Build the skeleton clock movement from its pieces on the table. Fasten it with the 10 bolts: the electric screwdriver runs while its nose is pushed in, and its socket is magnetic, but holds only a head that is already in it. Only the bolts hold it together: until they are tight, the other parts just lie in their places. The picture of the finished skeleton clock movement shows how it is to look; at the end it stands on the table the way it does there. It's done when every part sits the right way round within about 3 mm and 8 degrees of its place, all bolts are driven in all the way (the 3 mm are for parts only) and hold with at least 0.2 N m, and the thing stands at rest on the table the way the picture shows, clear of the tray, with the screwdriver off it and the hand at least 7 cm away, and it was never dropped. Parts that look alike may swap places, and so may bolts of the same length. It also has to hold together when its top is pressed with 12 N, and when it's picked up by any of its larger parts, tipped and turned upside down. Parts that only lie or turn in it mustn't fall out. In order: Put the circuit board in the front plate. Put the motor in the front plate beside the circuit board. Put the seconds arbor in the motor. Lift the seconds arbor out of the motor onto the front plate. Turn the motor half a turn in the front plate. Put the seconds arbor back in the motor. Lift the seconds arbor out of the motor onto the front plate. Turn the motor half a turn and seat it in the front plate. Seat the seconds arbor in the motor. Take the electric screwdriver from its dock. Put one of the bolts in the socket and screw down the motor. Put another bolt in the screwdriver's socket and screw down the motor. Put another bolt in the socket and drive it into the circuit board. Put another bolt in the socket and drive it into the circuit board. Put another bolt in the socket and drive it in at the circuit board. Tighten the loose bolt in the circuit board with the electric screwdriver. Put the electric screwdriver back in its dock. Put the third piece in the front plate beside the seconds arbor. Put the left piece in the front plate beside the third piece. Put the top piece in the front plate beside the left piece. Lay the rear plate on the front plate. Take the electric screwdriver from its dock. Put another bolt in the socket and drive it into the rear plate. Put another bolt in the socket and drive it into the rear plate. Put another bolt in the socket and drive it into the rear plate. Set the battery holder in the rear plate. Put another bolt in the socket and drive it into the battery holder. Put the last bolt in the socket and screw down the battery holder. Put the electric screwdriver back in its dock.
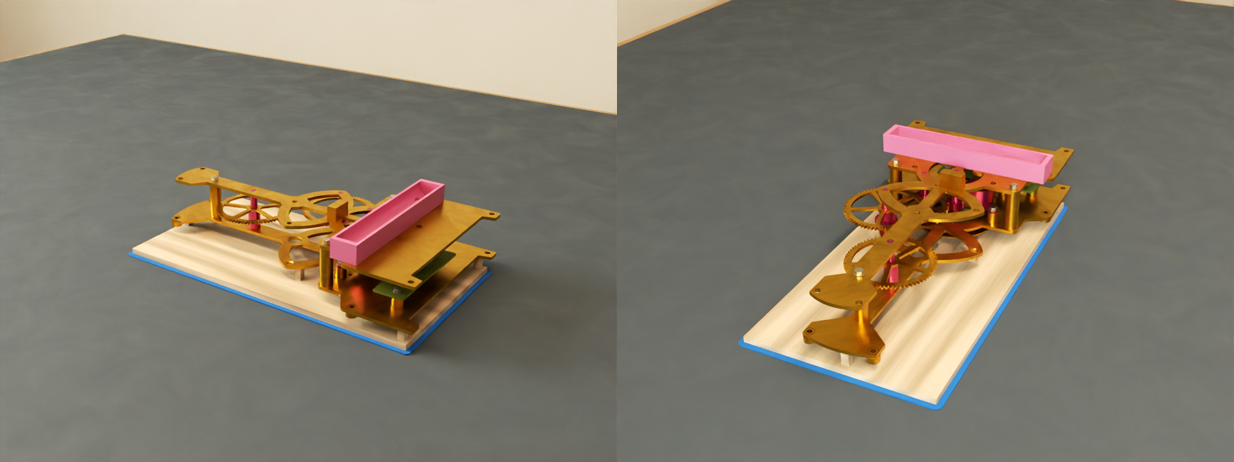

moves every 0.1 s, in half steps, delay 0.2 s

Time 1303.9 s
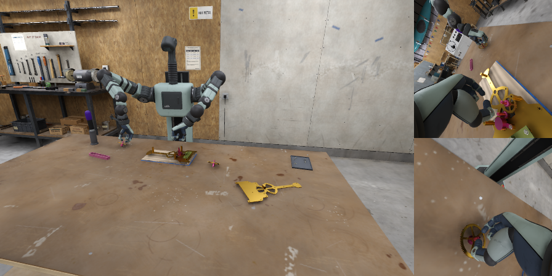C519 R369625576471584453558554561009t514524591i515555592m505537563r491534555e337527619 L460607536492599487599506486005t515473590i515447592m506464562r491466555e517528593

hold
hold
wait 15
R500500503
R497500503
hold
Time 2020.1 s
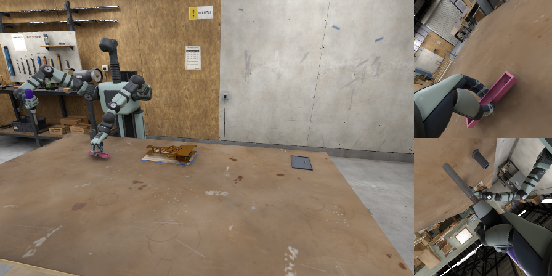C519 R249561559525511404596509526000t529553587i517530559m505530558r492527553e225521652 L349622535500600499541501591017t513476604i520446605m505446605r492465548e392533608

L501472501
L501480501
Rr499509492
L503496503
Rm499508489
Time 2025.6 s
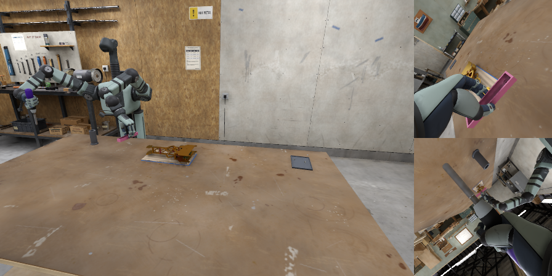C519 R249561559525511404596509526000t529553587i516530559m505530558r492527553e225521652 L393599542499600499406499534017t513476604i519446605m505446605r492464547e380526611

Ri502508489 L514498505500488500500
hold
hold
hold
Rm499508490r499509492
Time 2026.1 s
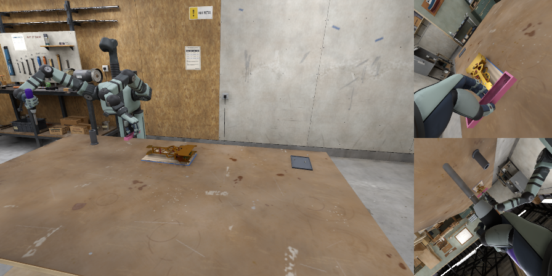C519 R249561559525511404596509526000t529553587i517530559m505530558r492527553e225521652 L397598543499600500402499521017t513476604i519446605m505446605r492464547e377527610

hold
hold
Rm500508490
hold
Ri501507488
hold
hold
Rm501508490
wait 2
Li500506498 B500503500
B501512499
B501524498
B502535497
Rm500507489 L511502503 B503545497
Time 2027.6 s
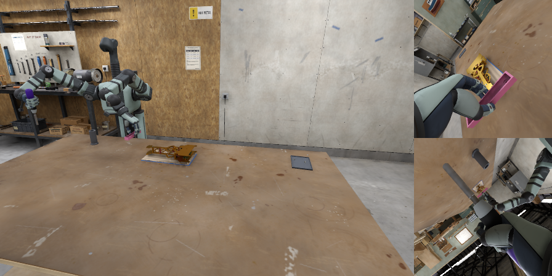C519 R252562559525511404596508526000t529553587i517530559m505530558r492527553e230521651 L400598542500600500402500521017t513476604i520446605m505446605r492464547e382527610

B503554497
B503560496
B504563495
B504565495
B504565496
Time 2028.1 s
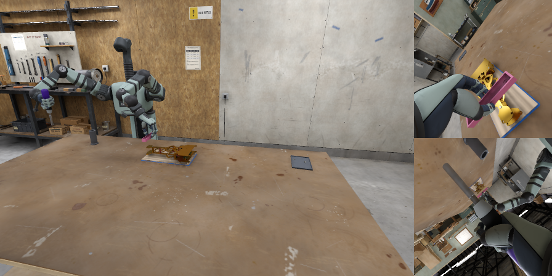C519 R281561555524511403596509525000t529553587i517530559m505530558r492527553e258521648 L429598536499600500403499523017t513476604i520446605m505446605r492464547e409527604

B504562496
B504557496
B503550496
B502541497
B502531498
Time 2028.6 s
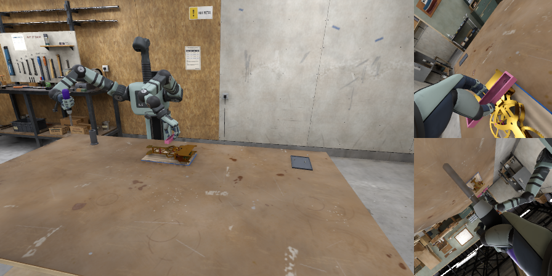C519 R311561551522511403597509523000t529553587i517530559m505530558r492527553e289521644 L458598529499600500403499524017t513476604i520446605m505446605r492464547e440527598

B501519499
B500508499
hold
Rr500510493
hold
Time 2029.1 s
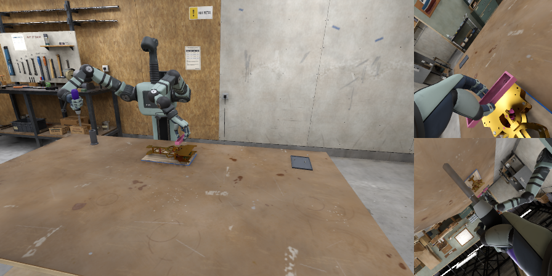C519 R318561550522511403597509523000t529553587i517530559m505530558r492527553e298521643 L466598527499600500403499525017t513476604i520446605m505446605r492464547e448527596

hold
Ri501507488
hold
Rm499508490r499509492
hold
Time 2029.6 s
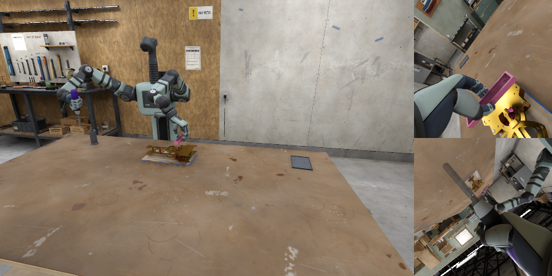C519 R318561550522511403597509523000t529553587i517530559m505530558r493527554e298521643 L466598527499600500403499525017t513476604i520446605m505446605r492464547e448527596

Lt500488496
hold
hold
Rm500508489
Lt501487497
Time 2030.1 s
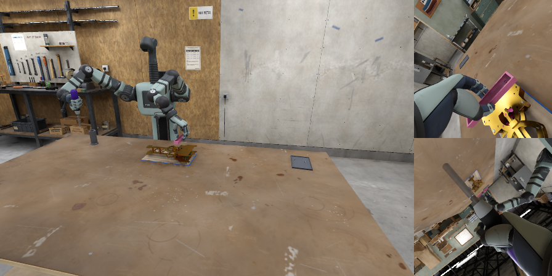C519 R318561550522511403597509523000t529553587i517530559m504530558r493527553e298521643 L466598527499600500403499525017t512476604i520446605m505446605r492464547e448527596

Rm501508489r499509492
hold
hold
Lt502487496
hold
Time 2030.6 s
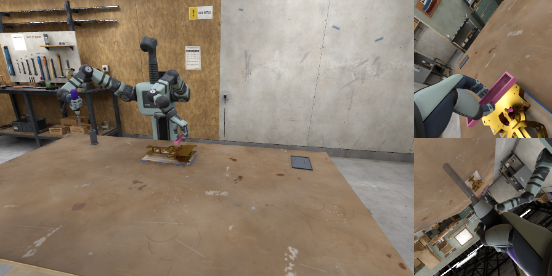C519 R318561550522511403597509523000t529553587i517530559m505530558r492527553e298521643 L466598527499600500403499525017t512476604i520446605m505446605r492464547e448527596

hold
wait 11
Rr499510493
hold
Rm500508489
hold
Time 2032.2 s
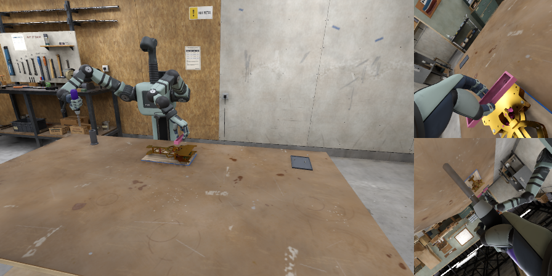C519 R318561550522511403597509523000t529553587i517530559m505530558r492527554e298521643 L466598527499600500403499525017t513476604i520446605m505446605r492464547e448527596

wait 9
Rm499507489
Rr498509492
hold
Rr499509492
Rm500508489
hold
hold
Rm501508490
hold
hold
hold
hold
hold
hold
hold
hold
Rr500509492
hold
hold
hold
hold
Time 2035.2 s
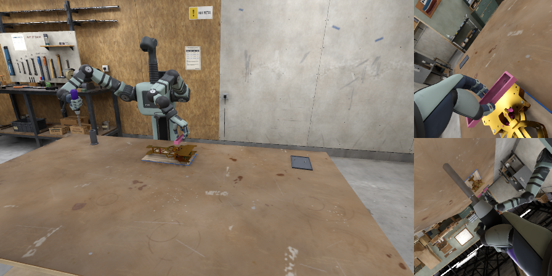C519 R318561550522511403597509523000t529553587i517530559m505530558r493527553e298521643 L466598527499600500403499525017t513476604i520446605m505446605r492464547e448527596

hold
hold
Rr499510493
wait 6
Rm500507489r499509492
hold
hold
hold
hold
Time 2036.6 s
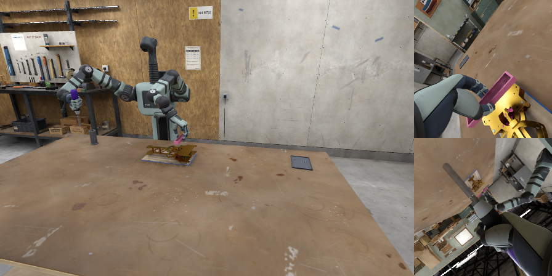C519 R318561550522511403597509523000t529553587i517530559m505530558r492527553e298521643 L466598527499600500403499525017t513476604i520446605m505446605r492464547e448527596

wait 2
L503504506
L506510508
L507520513
L509530514501498501500
L507534513
L504534510
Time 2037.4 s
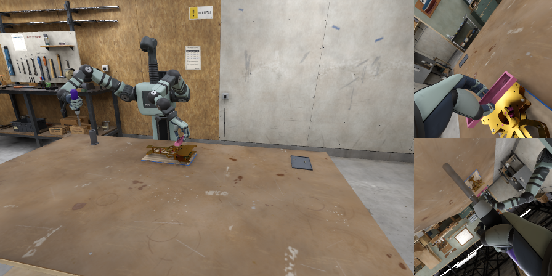C519 R318561550522511403597509523000t529553587i517530559m505530558r492527553e298521643 L467603530499600500403499524017t513476604i520446605m505446605r492464547e450527596

L503530508
L503524506
L503516503
L503512503
Rm499508490 L503508503
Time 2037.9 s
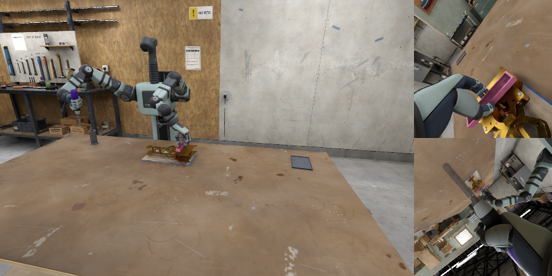C519 R318561550522511403597509523000t529553587i517530559m505530558r492527553e298521643 L467610530499600500403499524017t513476604i520446605m505446605r492464547e452530594

hold
hold
hold
hold
Rm501508489
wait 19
Li499505499
hold
hold
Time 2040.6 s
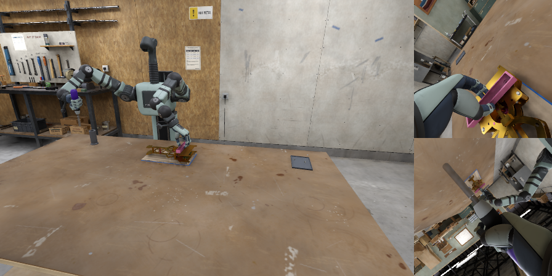C519 R318561550522511403597509523000t529553587i517530559m505530558r492527553e298521643 L467611530499600500403499524017t513476604i520446605m505446605r492464547e452530594

Li499506498
hold
hold
Rr499510493
hold
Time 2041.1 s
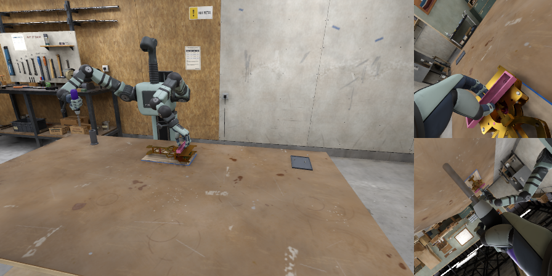C519 R318561550522511403597509523000t529553587i517530559m505530558r492527553e298521643 L467611530499600500403499524017t513475604i519446605m505446605r492464547e452530594

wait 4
Rm500508489 L501500501
Rr499509492 L501502501
Lt500487496
L503502503
L503502503
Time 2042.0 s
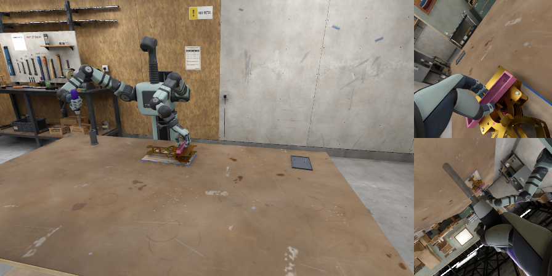C519 R318561550522511403597509523000t529553587i517530559m505530558r492527553e298521643 L467611530499600500403499524017t513475604i519446605m505446605r492464547e452531594

hold
hold
Lm500507497
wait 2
L503500503t501487496
hold
L501502501
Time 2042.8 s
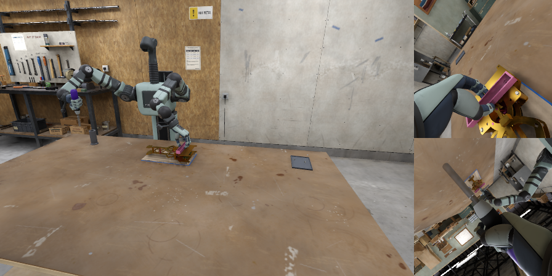C519 R318561550522511403597509523000t529553587i517530559m505530558r492527553e298521643 L467612530499600500403499524017t512475604i519446605m506446605r492464547e452531594

L501502501
L503502503
L503502503
hold
hold
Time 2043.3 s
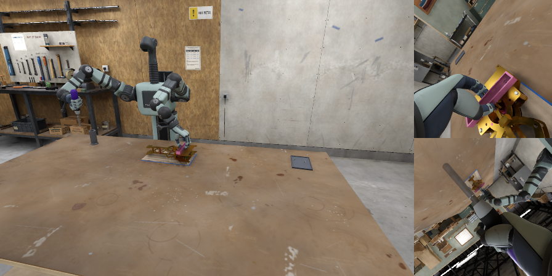C519 R318561550522511403597509523000t529553587i517530559m505530558r492527553e298521643 L467613530499600500403499524017t512475604i519446605m506446605r492464547e452532593

L503502503t502487496
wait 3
L501500501
Lt501487496
hold
hold
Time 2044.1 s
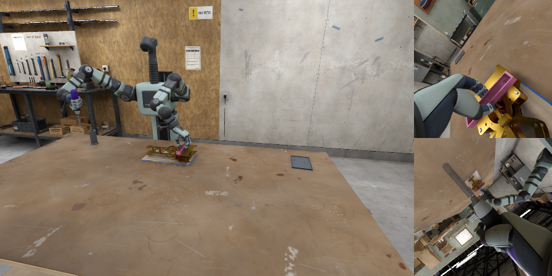C519 R318561550522511403597509523000t529553587i517530559m505530558r493527554e298521643 L467613530499600500403499524017t513475604i520446605m506446605r492464547e452532593

hold
Li500505499
hold
hold
hold
hold
hold
hold
hold
Rr500510493 Lt502487496
hold
hold
Rr499509492
hold
hold
hold
hold
hold
hold
hold
Lm499506498
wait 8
Li499506498
L503502500
Rr499509492
L503500503
hold
L503502503
hold
L501500504
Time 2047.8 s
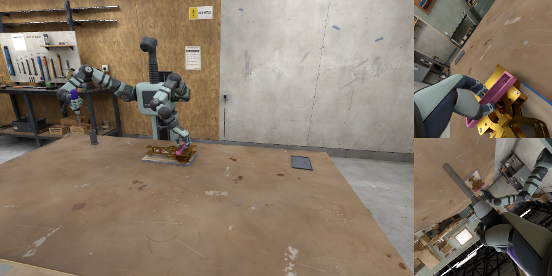C519 R318561550522511403597509523000t529553587i517530559m505530558r492527553e298521643 L467613530499600500403499524017t513475604i520446605m505446605r492464547e452532593

hold
L501502501
hold
L501500501
hold
L503500500
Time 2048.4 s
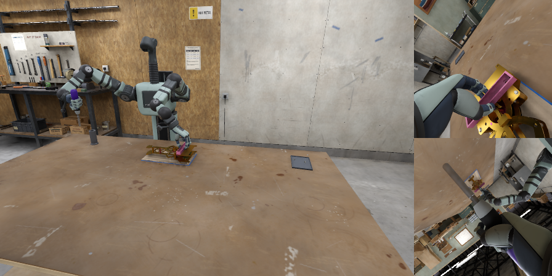C519 R318561550522511403597509523000t529553587i517530559m505530558r492527553e298521643 L467613530499600500403499524017t513475604i520446605m505446605r492464547e452532593

Rr499510493
L503502503i500505499
hold
hold
hold
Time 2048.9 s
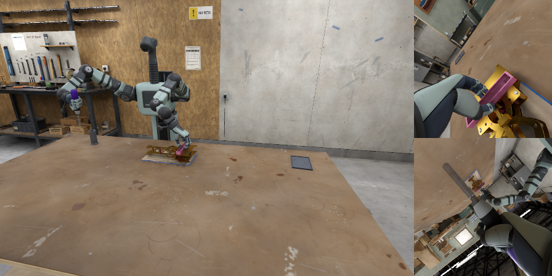C519 R318561550522511403597509523000t529553587i517530559m505530558r492527554e298521643 L467613530499600500403499524017t513475604i520446605m505446605r492464547e452532593

Ri502507488
hold
hold
Le486500500
hold
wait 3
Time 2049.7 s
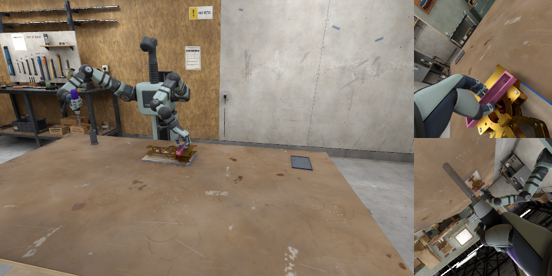C519 R318561550522511403597509523000t529553587i517530559m505530558r492527553e298521643 L467613530499600500403499524017t513475604i520446605m505446605r492464547e450531594

hold
Ri501508488
Rr499509492
hold
Li499506499
hold
hold
Li499506498
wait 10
Ri501508488 Lt501487496
hold
hold
hold
hold
hold
hold
hold
hold
hold
L503500503
hold
L504500501
hold
hold
L504500501
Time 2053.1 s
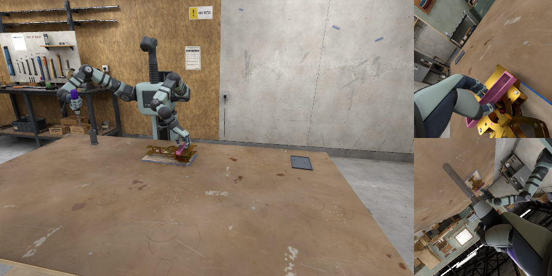C519 R318561550522511403597509523000t529553587i517530559m505530558r492527553e298521643 L467613530499600500403499524017t512475604i520446605m505446605r492464547e451531594

hold
hold
L504500501
hold
hold
hold
hold
hold
Li499505499
hold
hold
hold
hold
hold
hold
hold
hold
hold
hold
hold
hold
Lm500505498
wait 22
L503500503
hold
L501500501
L500500503
hold
L500500503
hold
L500500503
hold
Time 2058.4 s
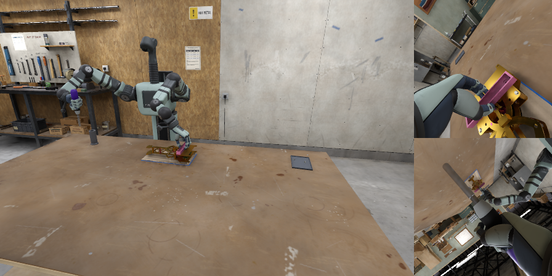C519 R318561550522511403597509523000t529553587i517530559m505530558r492527553e298521643 L467613530499600500403499524017t512475604i520446606m505446605r492464547e450531594

L500500503
Ri502507488 Lt502487496i499506498
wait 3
Li500507498
hold
hold
Le489502500
Ri501508488
hold
hold
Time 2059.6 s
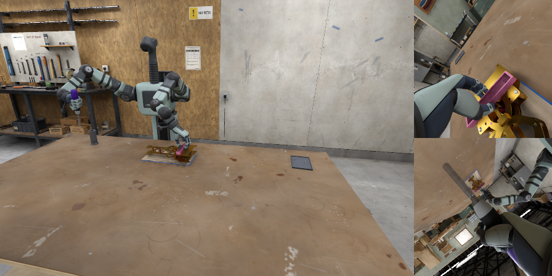C519 R318561550522511403597509523000t530553587i517530559m505530558r492527553e298521643 L467613530499600500403499524017t513475604i520445605m505445605r492464547e449530594

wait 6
Rr500510493
hold
hold
hold
hold
Rr499509492
hold
hold
hold
hold
Lt501488496
Ri501508488
hold
Rr499509493 Lm500507498
hold
hold
hold
hold
hold
Rr498509492
hold
L503500500
hold
hold
Rr500509492
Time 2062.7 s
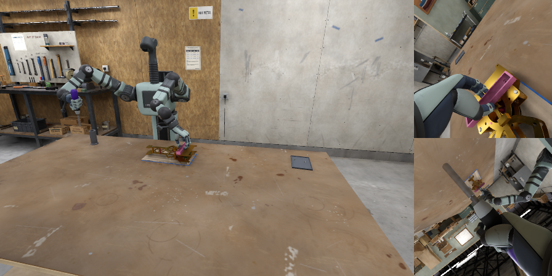C519 R318561550522511403597509523000t529553587i516530559m505530558r492527553e298521643 L467613530499600500403499524017t513475604i520445605m505445605r492464547e449530594

hold
Rm500507489
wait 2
Rr499510493
hold
Lt501491498i499505499m500505498
Lt500497500i500501500m500501500
Lt500501500i500499500m500499500
hold
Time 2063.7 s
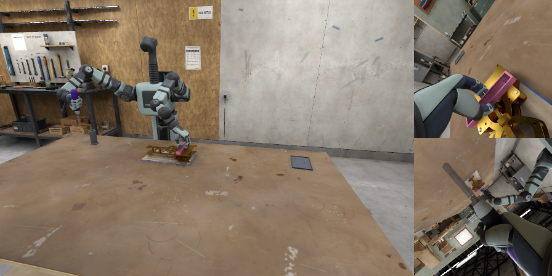C519 R318561550522511403597509523000t529553587i517530559m504530558r492527554e298521643 L467613530499600500403499524018t512476604i520445605m506445605r492464547e449530594

Lt500501500i500499500m500499500
Lt500501500i500499500m500499500
Lt500503500i500497500m500497500
Li500497500
Lm500497500r500501502
Lt500502500r500501504
L503498503r500500505
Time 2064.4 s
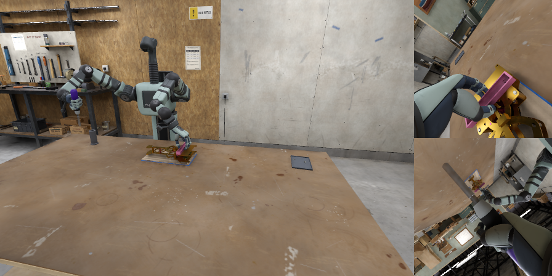C519 R318561550522511403597509523000t529553587i517530559m504530558r492527554e298521643 L467613530499600500403499524026t512479604i520441606m506441605r492464547e449531594

Rm500508490 Lr500501505
Lr500501504
Rr499509492 Lr500501503
hold
hold
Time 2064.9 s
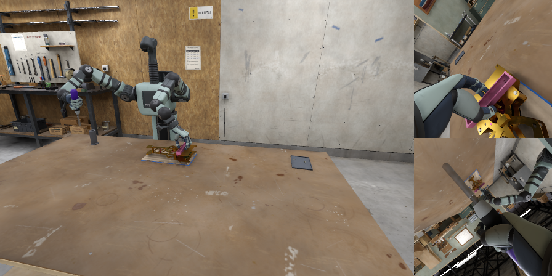C519 R318561550522511403597509523000t529553587i517530559m504530558r492527553e298521643 L467613530499600500403499524028t512481604i520440606m506440605r492466555e449530594

L503494503
L503484503
L504470504
L507458507500500503500
L519458512499500507500
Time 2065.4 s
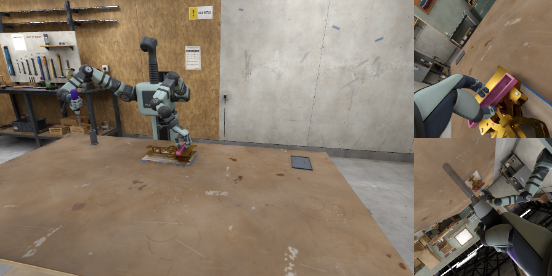C519 R318561550522511403597509523000t529553587i517530559m504530558r492527553e298521643 L467610530499600500403499524028t512481604i520440606m506440605r492466555e449529595

L534470522496500510500
L547482526496500513500
L553490526496498516500
L550494526496500516500
L544494529497500514500
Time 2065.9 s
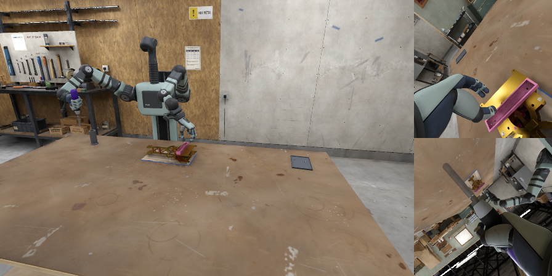C519 R318561550522511403597509523000t529553587i517530559m504530558r492527553e298521643 L476603535489599498403490524028t512481604i520440606m506440605r492466555e463519601

L537494528497500511500
L532496522497500509500
L520496514499500507500
hold
hold
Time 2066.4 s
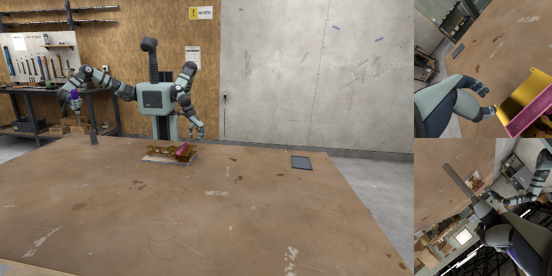C519 R318561550522511403597509523000t529553587i517530559m504530558r492527553e298521643 L485602540479598496405481524028t512481604i520440606m506440605r492466555e476515607

L501500501
Ri502507488
hold
hold
Rm501507489
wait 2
Rr500510493
Ri501507488
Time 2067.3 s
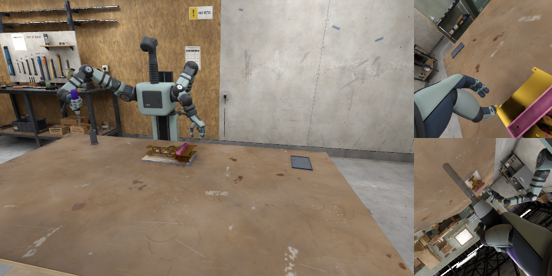C519 R318561550522511403597509523000t530553587i517530559m505530558r493527553e298521643 L485602540479598496405480524028t512481604i520440606m506440605r492466555e476515607

Rm500508489
hold
hold
Rr499509492
hold
hold
Rm499508489
hold
hold
Ri501508488
hold
hold
Rm500508490r499509493
hold
Rm501508490
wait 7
Rr498509492 B500501500
B500504500
Rr499509492 B501510500
B501516500
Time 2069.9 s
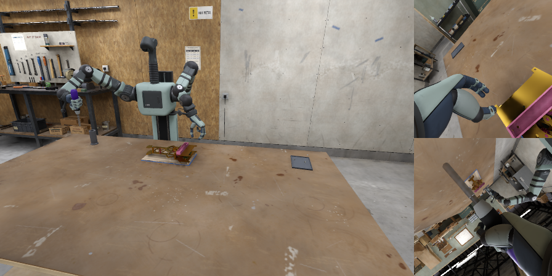C519 R319561550522511403597509523000t529553587i517530559m505530558r492527553e299521643 L485601540479598496405480524028t512481604i520440606m506440605r492466555e477515607

Rm500507489 B501522500
B502528500
B503534500
B503539500
B503544499
